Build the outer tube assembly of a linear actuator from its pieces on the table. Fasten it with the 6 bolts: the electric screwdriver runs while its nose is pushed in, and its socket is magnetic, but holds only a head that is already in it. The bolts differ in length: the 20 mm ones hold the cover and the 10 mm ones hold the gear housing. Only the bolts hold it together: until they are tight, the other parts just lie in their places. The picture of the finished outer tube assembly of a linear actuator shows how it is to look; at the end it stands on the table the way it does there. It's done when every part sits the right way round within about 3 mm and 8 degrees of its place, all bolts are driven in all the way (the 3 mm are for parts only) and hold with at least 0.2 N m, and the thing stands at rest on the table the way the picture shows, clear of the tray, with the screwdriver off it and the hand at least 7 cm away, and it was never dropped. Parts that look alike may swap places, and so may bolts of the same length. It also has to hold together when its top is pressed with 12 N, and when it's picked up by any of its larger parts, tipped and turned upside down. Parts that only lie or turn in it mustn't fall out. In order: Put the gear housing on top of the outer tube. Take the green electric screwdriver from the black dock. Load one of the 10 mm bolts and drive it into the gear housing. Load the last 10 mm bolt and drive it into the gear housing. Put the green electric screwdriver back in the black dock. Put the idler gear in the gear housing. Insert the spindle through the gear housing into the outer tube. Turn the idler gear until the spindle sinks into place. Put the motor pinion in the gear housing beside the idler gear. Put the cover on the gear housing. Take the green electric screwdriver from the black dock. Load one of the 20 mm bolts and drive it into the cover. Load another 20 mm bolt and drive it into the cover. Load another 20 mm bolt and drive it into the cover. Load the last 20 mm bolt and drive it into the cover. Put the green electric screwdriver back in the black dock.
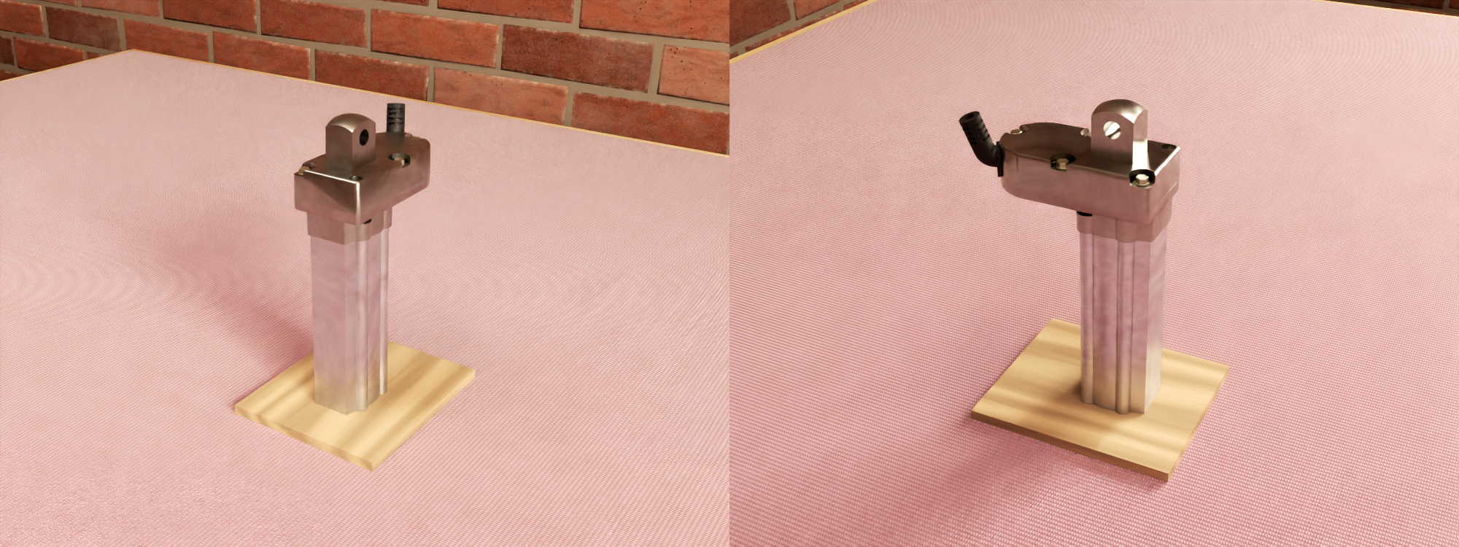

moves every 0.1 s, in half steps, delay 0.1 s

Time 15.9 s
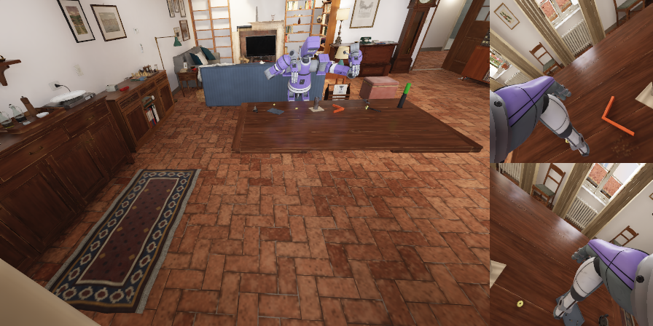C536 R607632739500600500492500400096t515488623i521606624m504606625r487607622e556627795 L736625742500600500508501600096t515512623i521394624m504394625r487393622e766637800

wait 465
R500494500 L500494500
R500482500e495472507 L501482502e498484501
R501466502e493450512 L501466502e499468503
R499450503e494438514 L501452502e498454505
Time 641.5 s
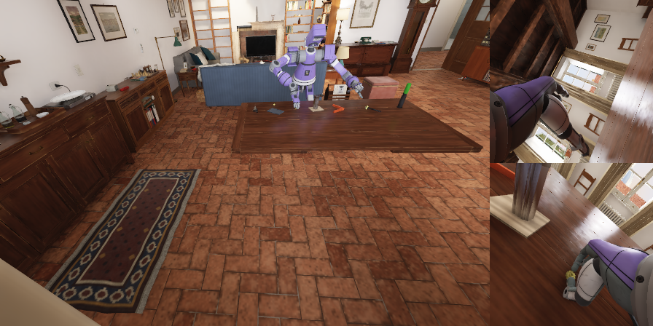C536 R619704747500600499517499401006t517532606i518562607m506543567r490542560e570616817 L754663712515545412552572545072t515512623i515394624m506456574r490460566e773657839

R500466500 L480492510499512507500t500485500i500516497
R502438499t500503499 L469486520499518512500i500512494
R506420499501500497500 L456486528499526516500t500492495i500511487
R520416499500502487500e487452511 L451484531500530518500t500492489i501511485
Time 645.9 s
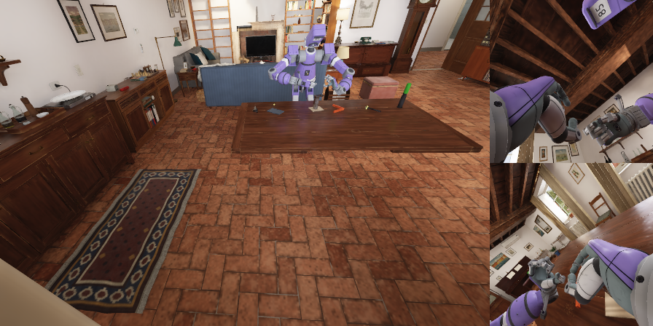C536 R662646752597519518518500402000t518539605i519555607m506543567r490542560e568636828 L677641748402500481500600499017t517476607i517431608m506456574r490460566e762644811

Rt499501500i500499500m500501500
hold
Rt500501500i500499500
Rt500501500i500498500
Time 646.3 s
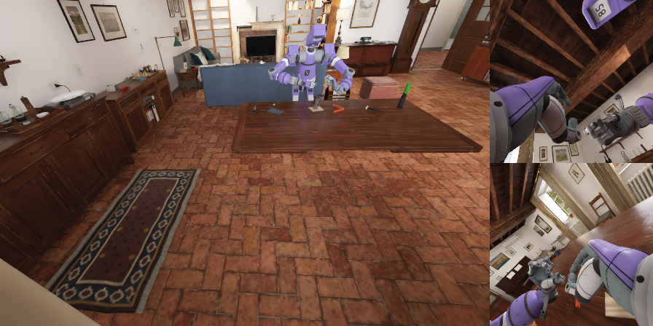C536 R662646752597519518518500402000t518540605i519555607m506544567r490542560e568636828 L677641748402500481500600499017t517476607i517431608m506456574r490460566e762644811

Ri500498499
Rt500501499
Rt500502499
hold
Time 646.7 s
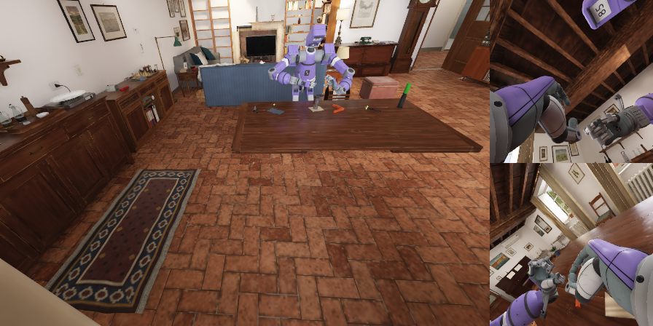C536 R662646752597519518518500402000t518540605i519554607m506544567r490542560e568636828 L677641748402500481500600499017t517476607i517431608m506456574r490460566e762644811

Rt500501500
hold
hold
hold
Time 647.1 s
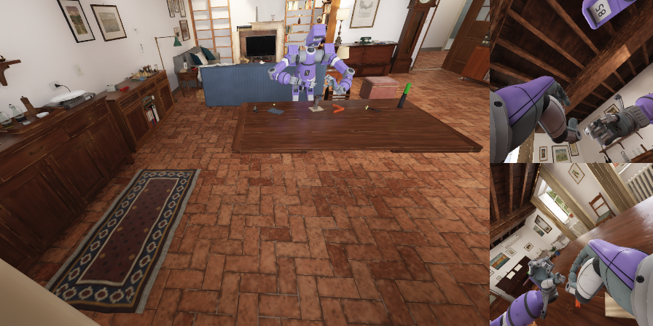C536 R662646752597519518518500402000t518541605i519554607m506544567r490542560e568636828 L677641748402500481500600499017t517476607i517431608m506456574r490460566e762644811

hold
hold
hold
hold
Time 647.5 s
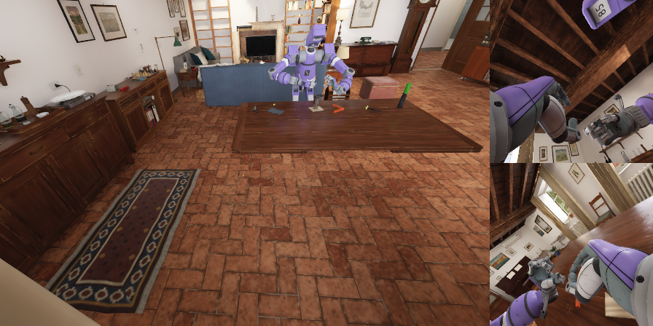C536 R662646752597519518518500402000t518541605i519554607m506544567r490542560e568636828 L677641748402500481500600499017t517476607i517431608m506456574r490460566e762644811

hold
hold
hold
hold
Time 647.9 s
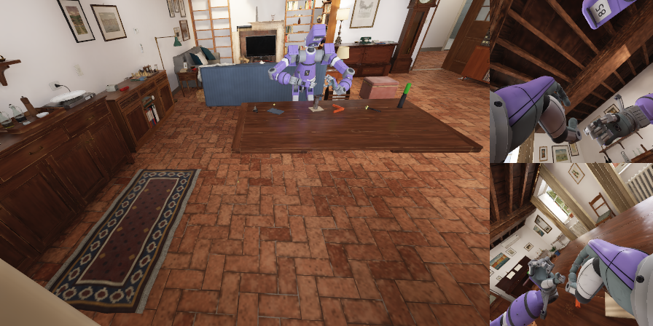C536 R662646752597519518518500402000t518541605i519554607m506544567r490542560e568636828 L677641748402500481500600499017t517476607i517431608m506456574r490460566e762644811

hold
hold
hold
hold
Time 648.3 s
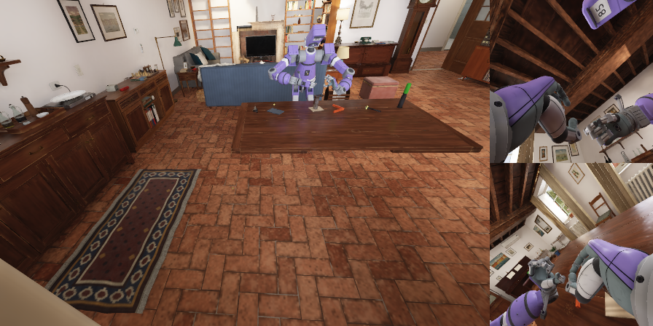C536 R662646752597519518518500402000t518541605i519554607m506544567r490542560e568636828 L677641748402500481500600499017t517476607i517431608m506456574r490460566e762644811

hold
hold
hold
hold
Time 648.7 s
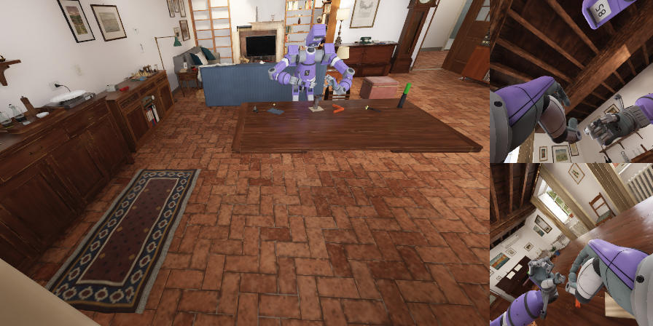C536 R662646752597519518518500402000t518541605i519554607m506544567r490542560e568636828 L677641748402500481500600499017t517476607i517431608m506456574r490460566e762644811

hold
hold
hold
hold
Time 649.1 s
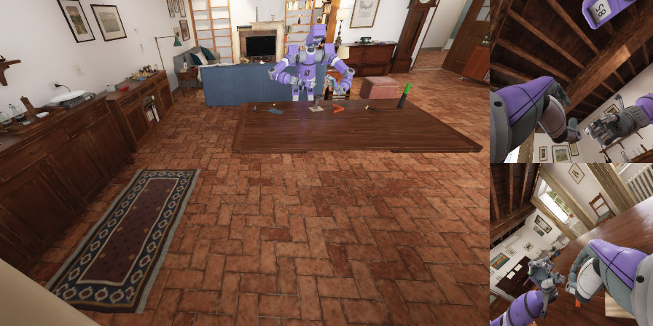C536 R662646752597519518518500402000t518541605i519554607m506544567r490542560e568636828 L677641748402500481500600499017t517476607i517431608m506456574r490460566e762644811

hold
hold
hold
hold
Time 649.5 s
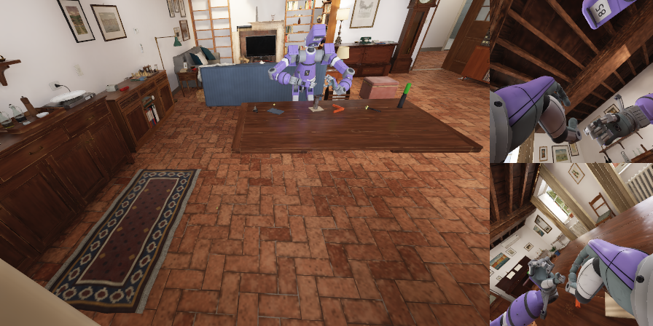C536 R662646752597519518518500402000t518541605i519554607m506544567r490542560e568636828 L677641748402500481500600499017t517476607i517431608m506456574r490460566e762644811

hold
hold
hold
hold
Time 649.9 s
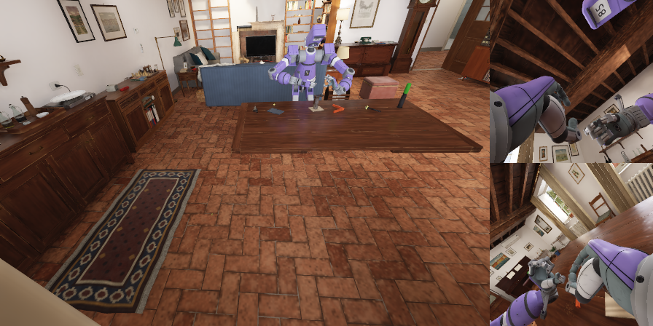C536 R662646752597519518518500402000t518541605i519554607m506544567r490542560e568636828 L677641748402500481500600499017t517476607i517431608m506456574r490460566e762644811

hold
hold
hold
hold
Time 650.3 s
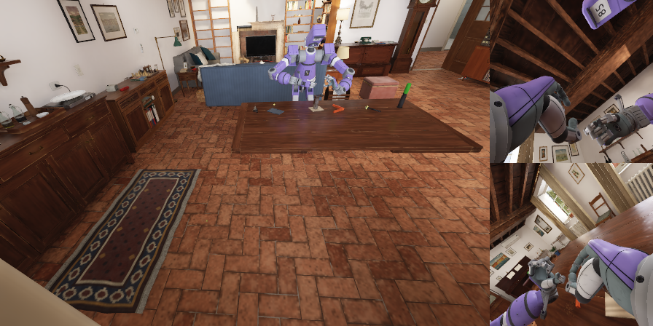C536 R662646752597519518518500402000t518541605i519554607m506544567r490542560e568636828 L677641748402500481500600499017t517476607i517431608m506456574r490460566e762644811

hold
hold
hold
hold
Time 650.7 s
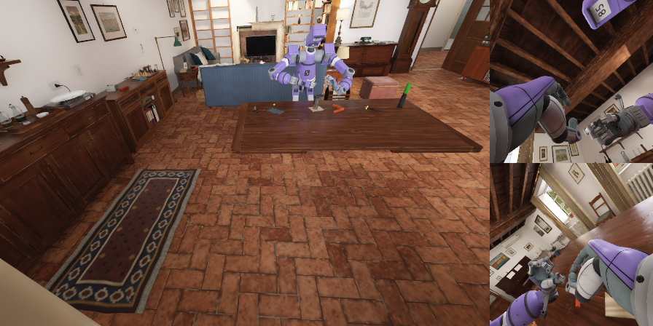C536 R662646752597519518518500402000t518541605i519554607m506544567r490542560e568636828 L677641748402500481500600499017t517476607i517431608m506456574r490460566e762644811

hold
hold
hold
hold
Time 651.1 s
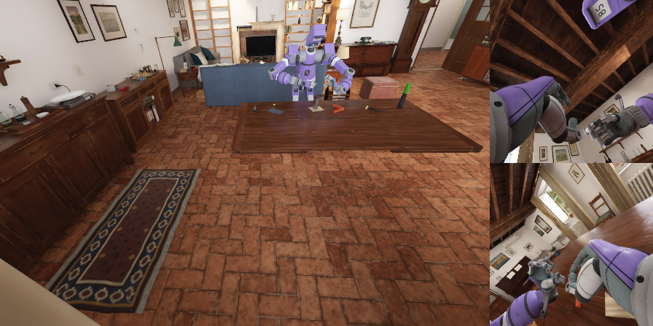C536 R662646752597519518518500402000t518541605i519554607m506544567r490542560e568636828 L677641748402500481500600499017t517476607i517431608m506456574r490460566e762644811

hold
hold
hold
hold
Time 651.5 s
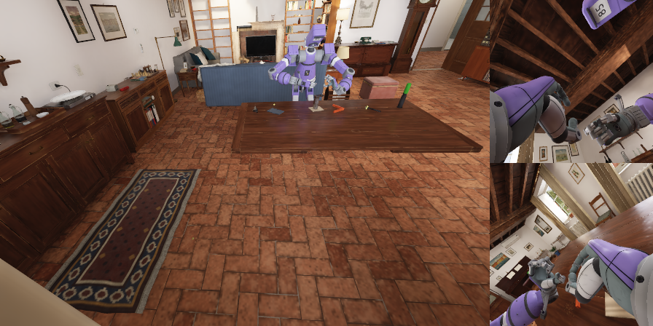C536 R662646752597519518518500402000t518541605i519554607m506544567r490542560e568636828 L677641748402500481500600499017t517476607i517431608m506456574r490460566e762644811

hold
hold
hold
hold
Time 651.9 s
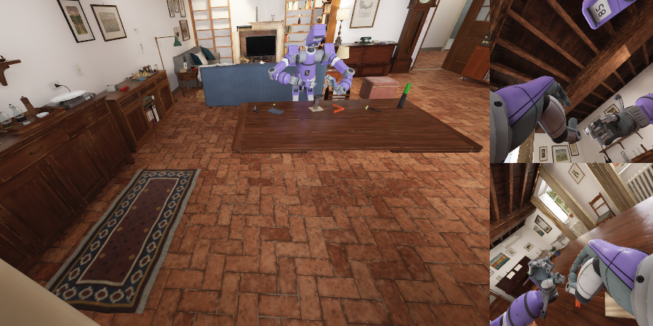C536 R662646752597519518518500402000t518541605i519554607m506544567r490542560e568636828 L677641748402500481500600499017t517476607i517431608m506456574r490460566e762644811

hold
hold
hold
hold
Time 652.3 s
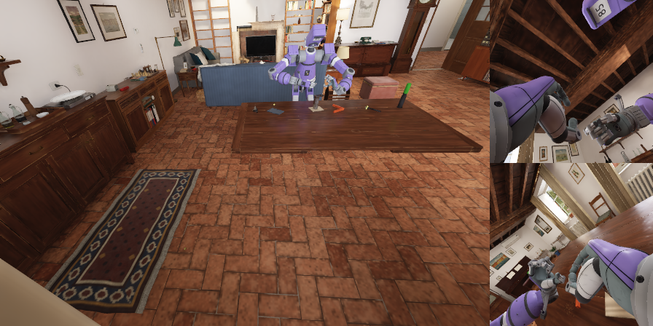C536 R662646752597519518518500402000t518541605i519554607m506544567r490542560e568636828 L677641748402500481500600499017t517476607i517431608m506456574r490460566e762644811

hold
hold
hold
hold
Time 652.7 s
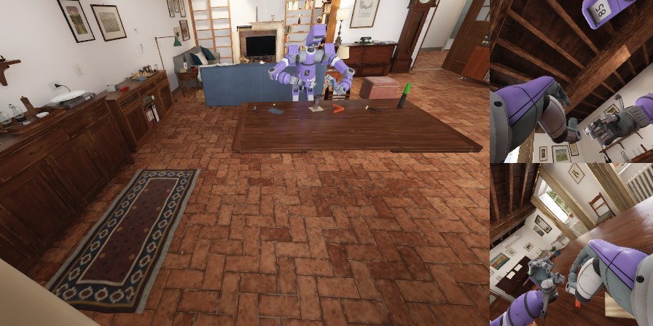C536 R662646752597519518518500402000t518541605i519554607m506544567r490542560e568636828 L677641748402500481500600499017t517476607i517431608m506456574r490460566e762644811

hold
hold
hold
hold
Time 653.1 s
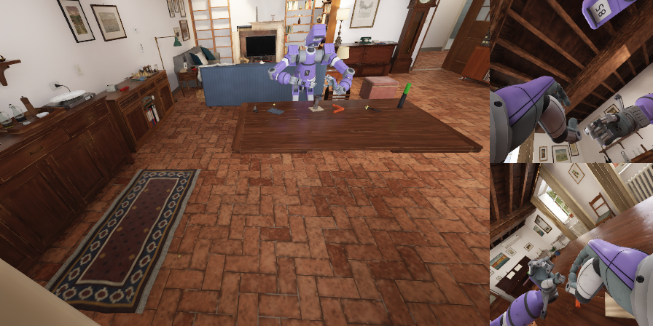C536 R662646752597519518518500402000t518541605i519554607m506544567r490542560e568636828 L677641748402500481500600499017t517476607i517431608m506456574r490460566e762644811

hold
hold
hold
hold
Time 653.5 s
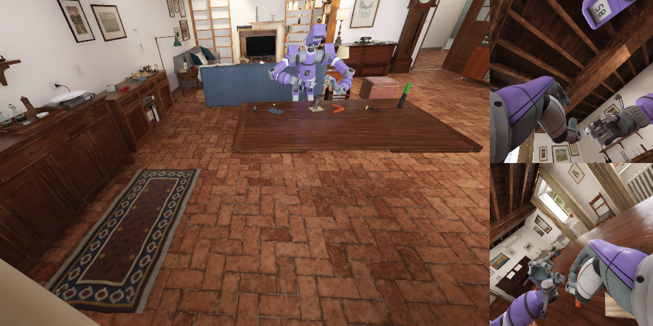C536 R662646752597519518518500402000t518541605i519554607m506544567r490542560e568636828 L677641748402500481500600499017t517476607i517431608m506456574r490460566e762644811

hold
hold
hold
hold
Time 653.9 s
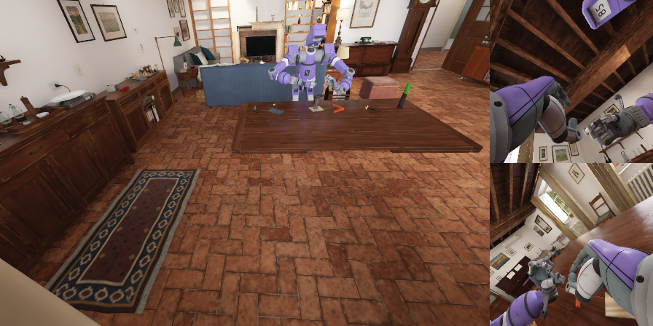C536 R662646752597519518518500402000t518541605i519554607m506544567r490542560e568636828 L677641748402500481500600499017t517476607i517431608m506456574r490460566e762644811

hold
hold
hold
hold
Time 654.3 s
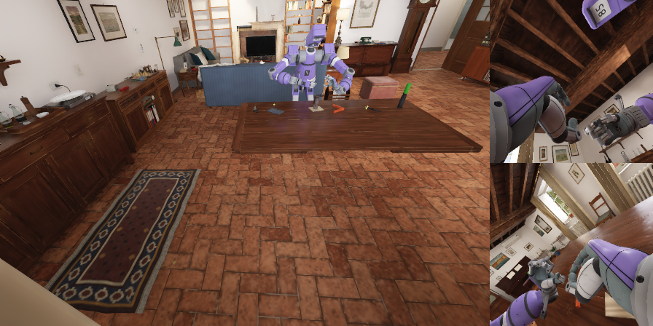C536 R662646752597519518518500402000t518541605i519554607m506544567r490542560e568636828 L677641748402500481500600499017t517476607i517431608m506456574r490460566e762644811

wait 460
R496502502497502499500t501500500i500499500m500500501
R490506507494506496500t500494501i499506501m500500502r500499502
R480510514490512494500t499489500i498513501r500499505
R470514521485518492500t499486500i498515500m500498505r500499505
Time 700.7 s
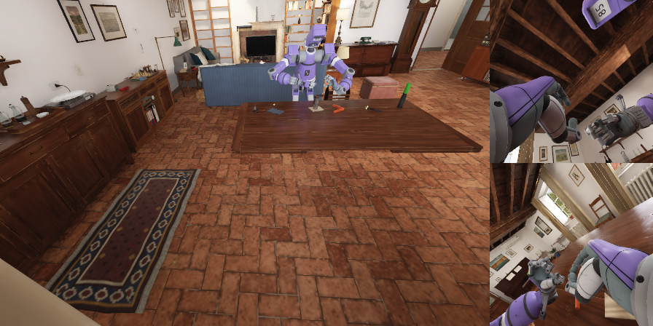C536 R661647752597519515516498401000t518540606i519555607m506544568r490541560e567637829 L677641748402500481500600499017t517476607i517431608m506456574r490460566e762644811

R464518527479522490500t500488502r500499504
R461520528477524489500t500493502m500500505r500500502
R461522528474524488500t500497500i500501500r500500501
R459524529476524487500
